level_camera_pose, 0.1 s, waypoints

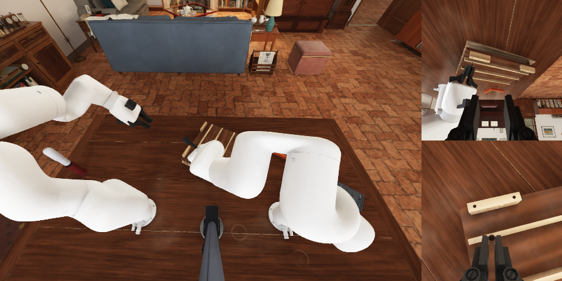R -89 715 417, -40 83 39, 65 -5 76, 7. L -312 549 510, 64 77 -2, 3 0 100, 30. Camera 799, 0 81 59, 100 0 0
R478679354460583539565495576007 L422637377564577498503500600030

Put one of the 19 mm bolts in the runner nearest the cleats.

R478679354460583539565496576007
